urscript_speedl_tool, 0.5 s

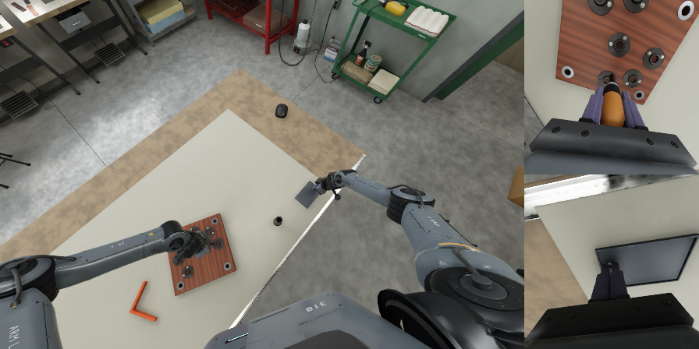R 321 1005 304, -16 98 14, -65 0 -76, 6. L -254 859 -7, -1 100 0, -50 0 87, 31. Base. Camera 1023, 0 93 36, 100 0 0

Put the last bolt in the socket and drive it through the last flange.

speedl(in_tool([0.000, 0.000, 0.000, 0.00, 0.00, 0.00]), a=5) # right
rq_move(255) # right
speedl(in_tool([0.000, -0.001, 0.015, 0.00, 0.00, 0.00]), a=5) # left
rq_move(254) # left
set_base([0.000, 0.000, 0.000])
